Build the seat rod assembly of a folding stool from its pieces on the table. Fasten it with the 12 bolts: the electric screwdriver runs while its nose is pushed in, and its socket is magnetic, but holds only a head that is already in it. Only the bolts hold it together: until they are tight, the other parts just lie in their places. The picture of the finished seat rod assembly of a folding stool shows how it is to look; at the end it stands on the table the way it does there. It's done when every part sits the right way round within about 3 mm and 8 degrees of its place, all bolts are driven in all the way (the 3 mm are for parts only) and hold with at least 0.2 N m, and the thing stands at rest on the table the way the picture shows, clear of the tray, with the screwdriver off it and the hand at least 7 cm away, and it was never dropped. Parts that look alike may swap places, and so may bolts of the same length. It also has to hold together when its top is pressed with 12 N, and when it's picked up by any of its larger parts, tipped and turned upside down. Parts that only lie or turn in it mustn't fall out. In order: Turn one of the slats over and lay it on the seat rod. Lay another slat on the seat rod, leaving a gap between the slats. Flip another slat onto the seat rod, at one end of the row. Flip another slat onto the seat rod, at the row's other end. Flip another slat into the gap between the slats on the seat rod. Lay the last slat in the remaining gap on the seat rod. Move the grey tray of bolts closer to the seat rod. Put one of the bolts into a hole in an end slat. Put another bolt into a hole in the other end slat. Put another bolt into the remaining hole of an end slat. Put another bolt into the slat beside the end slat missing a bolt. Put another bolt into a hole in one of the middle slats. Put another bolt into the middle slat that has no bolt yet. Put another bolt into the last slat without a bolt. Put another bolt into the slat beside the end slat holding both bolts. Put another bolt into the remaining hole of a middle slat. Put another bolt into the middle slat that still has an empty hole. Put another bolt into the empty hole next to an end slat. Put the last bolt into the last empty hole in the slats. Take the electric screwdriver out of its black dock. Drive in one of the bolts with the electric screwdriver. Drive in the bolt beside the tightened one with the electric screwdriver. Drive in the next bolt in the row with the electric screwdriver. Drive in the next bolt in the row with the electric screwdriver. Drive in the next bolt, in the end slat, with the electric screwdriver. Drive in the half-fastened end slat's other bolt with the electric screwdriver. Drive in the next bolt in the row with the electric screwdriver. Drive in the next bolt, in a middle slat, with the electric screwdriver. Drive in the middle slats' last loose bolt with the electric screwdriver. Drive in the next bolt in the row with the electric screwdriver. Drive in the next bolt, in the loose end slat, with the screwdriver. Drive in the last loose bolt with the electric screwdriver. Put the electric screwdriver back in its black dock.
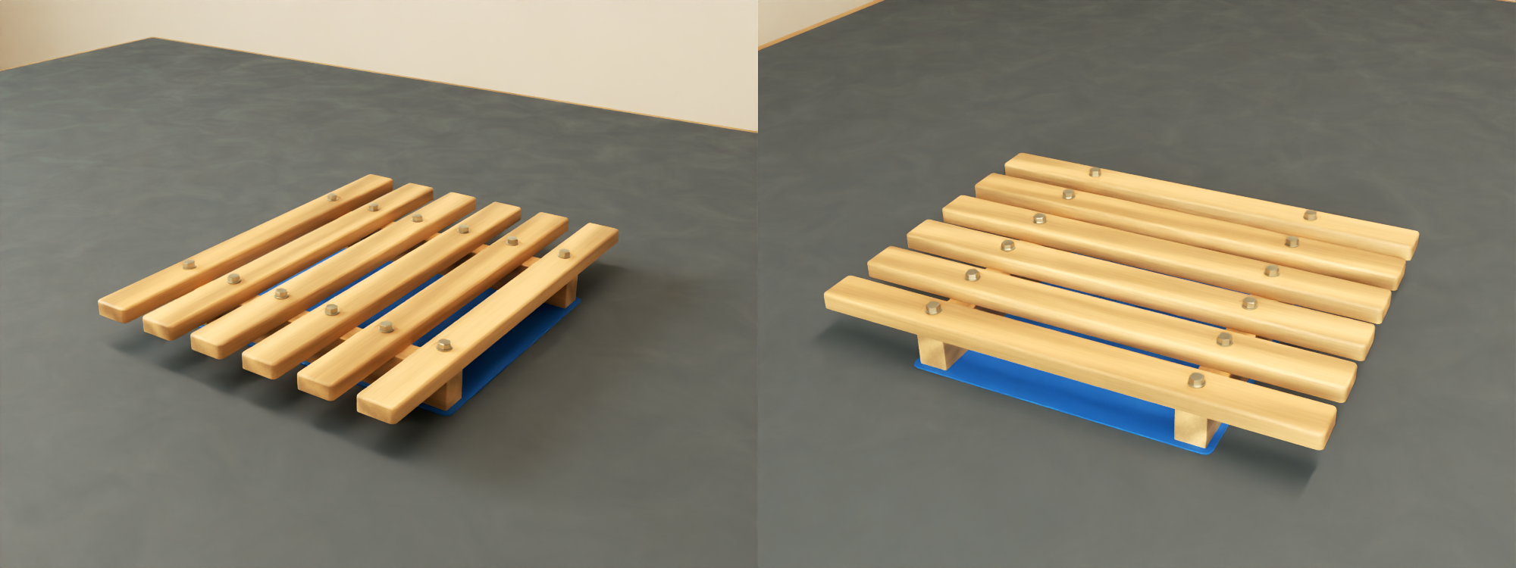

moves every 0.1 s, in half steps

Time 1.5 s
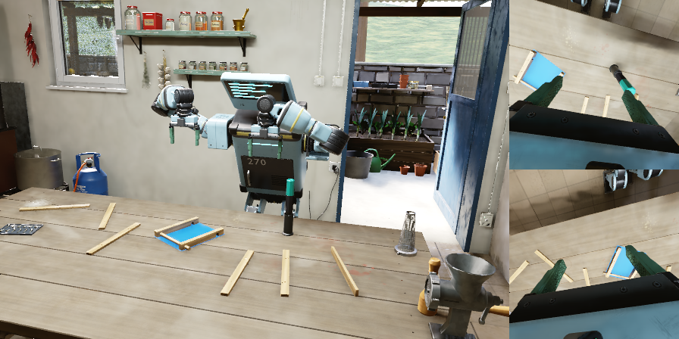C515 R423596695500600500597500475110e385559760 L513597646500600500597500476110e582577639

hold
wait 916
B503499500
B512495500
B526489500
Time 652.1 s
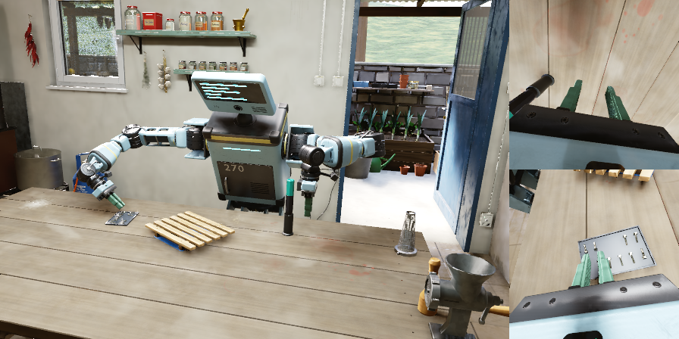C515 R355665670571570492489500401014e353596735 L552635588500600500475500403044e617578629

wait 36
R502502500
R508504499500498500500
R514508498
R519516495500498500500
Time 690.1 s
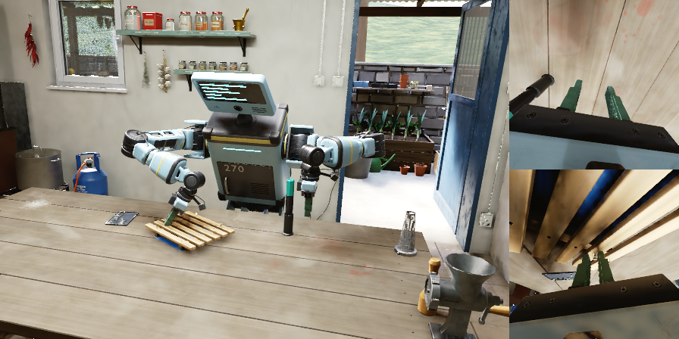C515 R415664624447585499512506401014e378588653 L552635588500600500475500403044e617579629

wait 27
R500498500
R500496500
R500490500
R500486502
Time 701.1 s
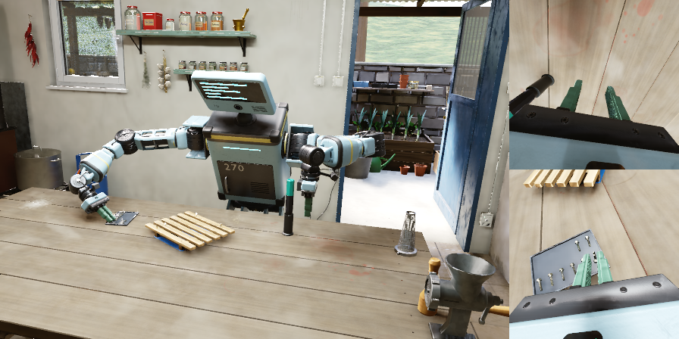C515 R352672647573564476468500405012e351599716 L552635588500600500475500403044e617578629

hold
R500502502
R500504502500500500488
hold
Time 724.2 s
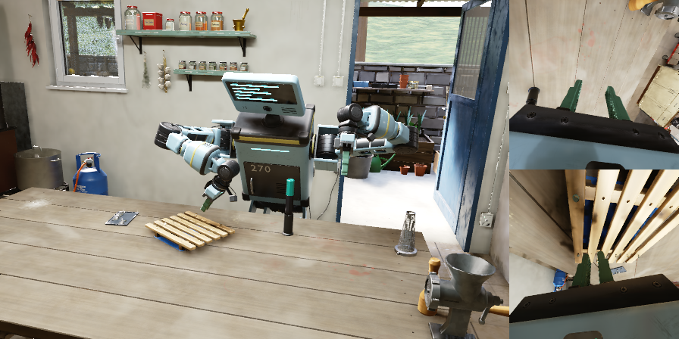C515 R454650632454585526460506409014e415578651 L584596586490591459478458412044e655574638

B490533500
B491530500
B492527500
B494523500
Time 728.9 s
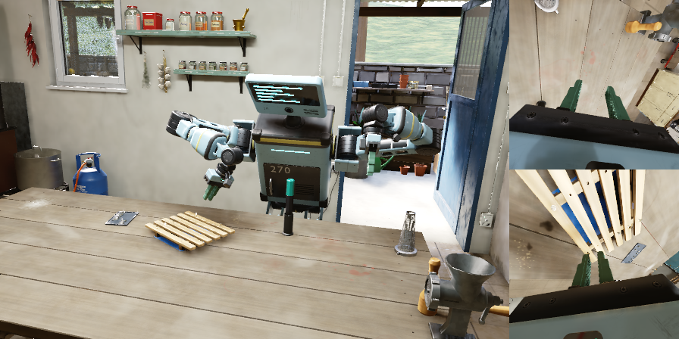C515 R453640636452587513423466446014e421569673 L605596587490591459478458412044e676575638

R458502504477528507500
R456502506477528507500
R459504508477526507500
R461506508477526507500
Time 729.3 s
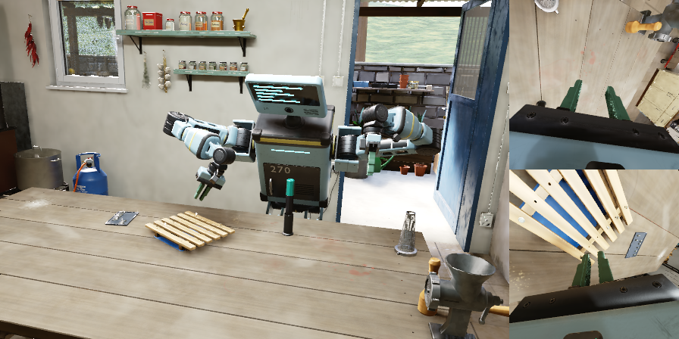C515 R444641637450586508417454470014e415571681 L605596587490591459478458412044e676575638

R460506506477526507500
R459506508479526507500
R459506508479528507500
R458504506477528507500
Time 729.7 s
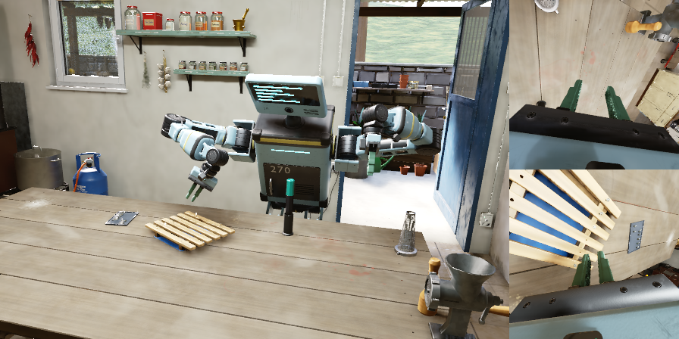C515 R435642639446584504416446497014e411575688 L605596587490591459478458412044e676575638

R458504506477526507500
R459506508477526507500
R459506508479526507500
R458506506479526507500e490510530
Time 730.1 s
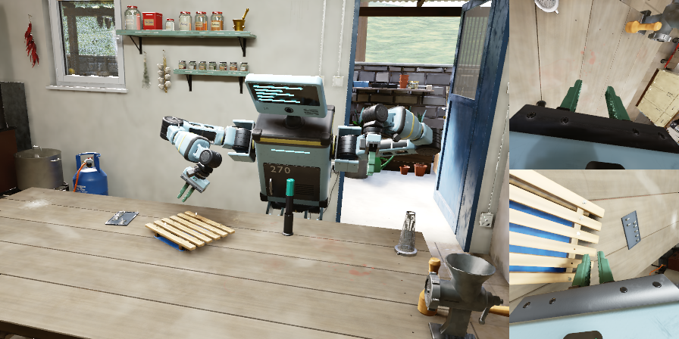C515 R426644641442582501421444523014e408579696 L605596587490591459478458412044e676575638

R456506505477528507500 Le500494502
R456504505477528507500
R458504506477526507500
R458506506477526507500
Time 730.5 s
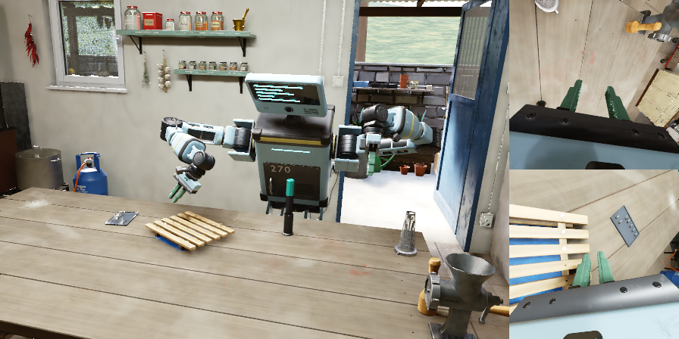C515 R416645642438578499431446549014e406581702 L605596587490591459478458412044e676574639

R458506506477526507500
R459508508477526507500
R459508508477528507500
R459508508479528507500
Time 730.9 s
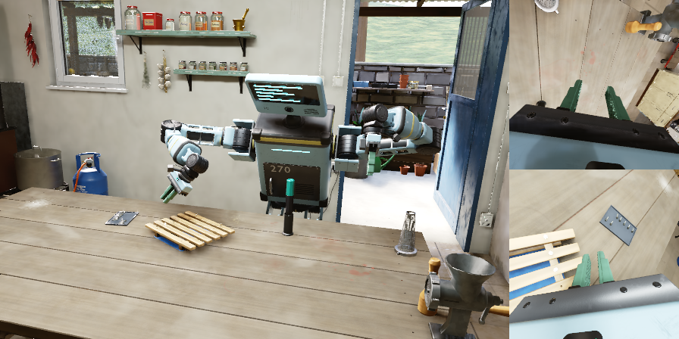C515 R407646644433574499447454571014e405585708 L605596587490591459478458412044e676574639

R461510508479526505500
R461512508477526507500
R459512508477526507500
R461512508477526507500
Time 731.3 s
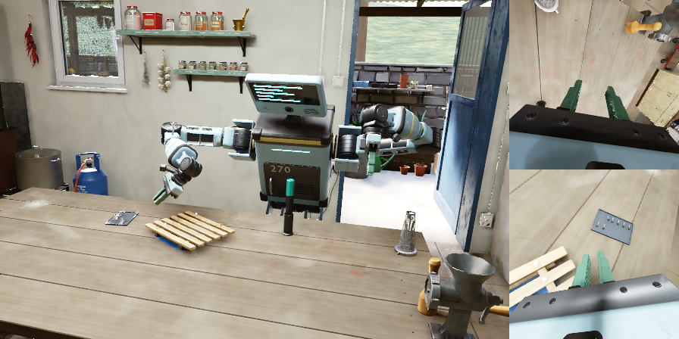C515 R398649645430571500465465587014e404588712 L605596587490591459478458412044e676574639

R459512508477528507500
R459512508477528507500
R459512508477526507500
R461514508477526507500
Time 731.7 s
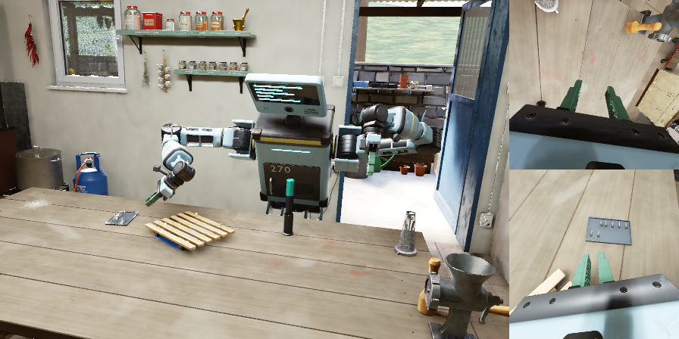C515 R388652647426567503487481597014e404590714 L605596587490591459478458412044e676574639

R463514508479526505500
R465514507481524505500
R471516506483520507500
R479520505486514504500
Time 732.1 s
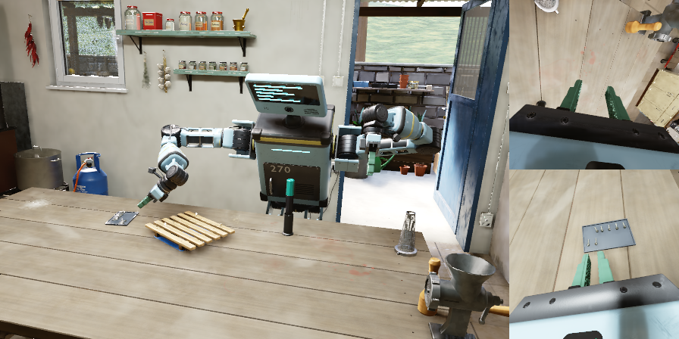C515 R381655649424565507506496600014e404592715 L605596587490591459478458412044e676574639

R484520504492510503500
R490518501496506503500
R496514501498502500500
R500510500
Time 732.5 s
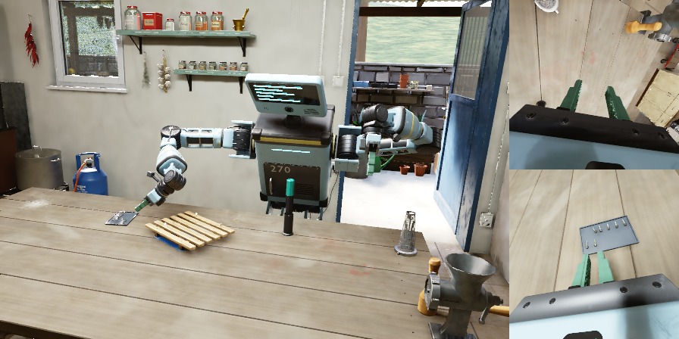C515 R378659649423564508511500599014e404593713 L605596587490591459478458412044e676574639

R500506500
hold
R500502500
hold
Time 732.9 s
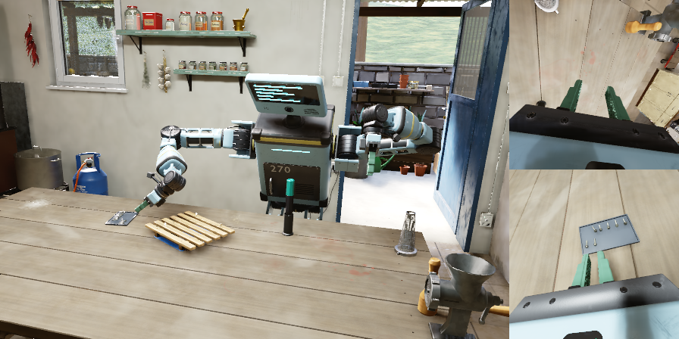C515 R378660649423564508511500599014e404593713 L605596587490591459478458412044e676574639

hold
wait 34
R496504501500502500500
R490510501
R480516503
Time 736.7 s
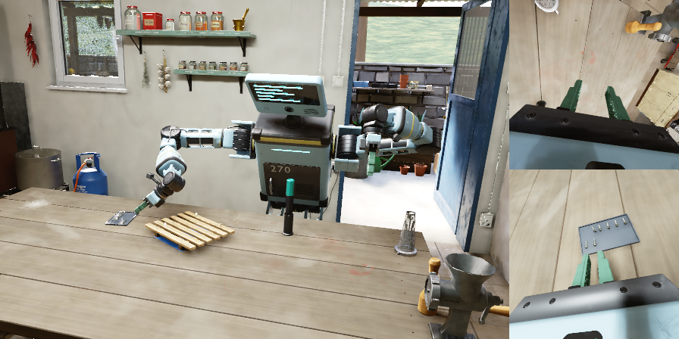C515 R377661650424564509512500599014e404593713 L605596587490591459478458412044e676574639

R474518504500502500500
R470522504
R470524504498502500500
R468524505
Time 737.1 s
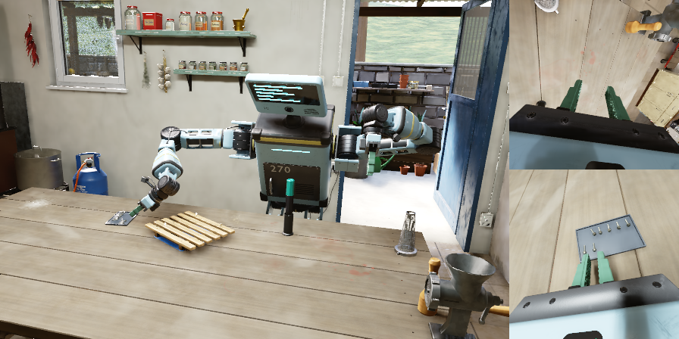C515 R371666651424564510513500599014e404594712 L605596587490591459478458412044e676574639

R468522505500502500500
R470522502e501514496
R476522502
R484518504
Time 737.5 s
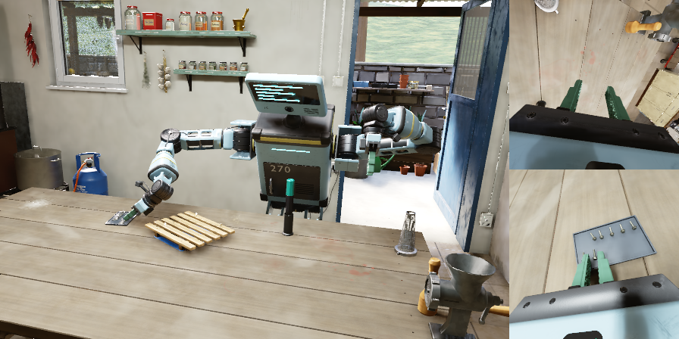C515 R365671651424564511514500599014e404596712 L605596587490591459478458412044e676574639

R490512501
R494508499
R496504501
R498502500500500500486
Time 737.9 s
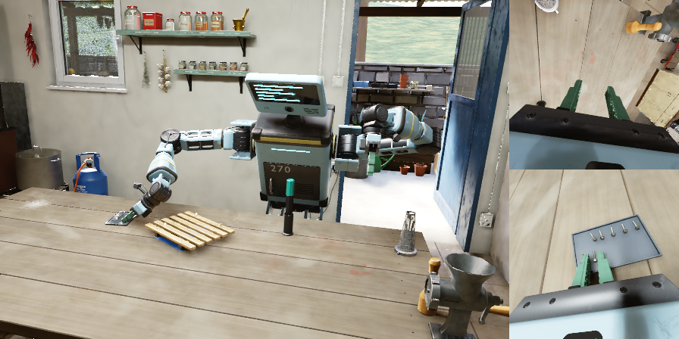C515 R363673651424564511514500599014e404597711 L605596587490591459478458412044e676574639

hold
hold
hold
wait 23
R500498500
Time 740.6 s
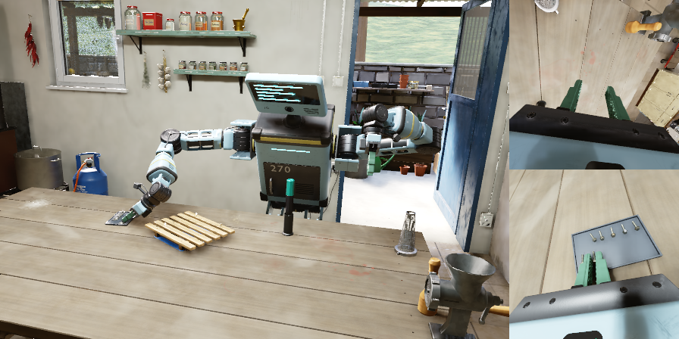C515 R363673651424564511514500599008e404597711 L605596587490591459478458412044e676574639

R500492500
R500482500
R502474502
R506470499502500498500
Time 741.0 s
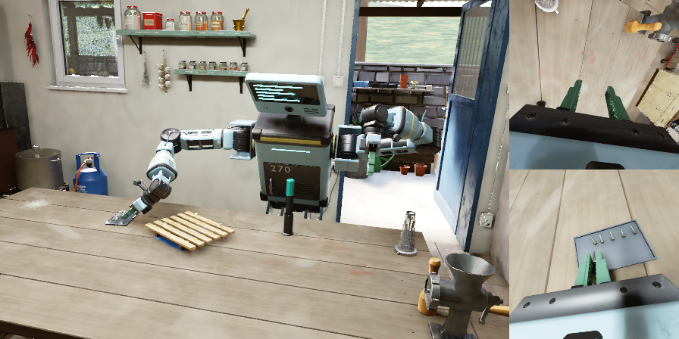C515 R363668652424564511514500599008e404596713 L605596587490591459478458412044e676574639

R510470497503496493500
R516472496506492489500
R525476494508490485500
R533482491509486480500
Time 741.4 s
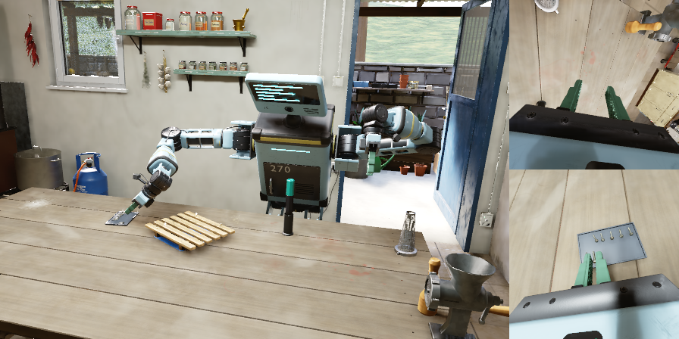C515 R368663650430571509507494600008e404595716 L605596587490591459478458412044e676574639

R539486488511484476500
R543488488512482474500
R545490487514482472500
R543492490514482472500
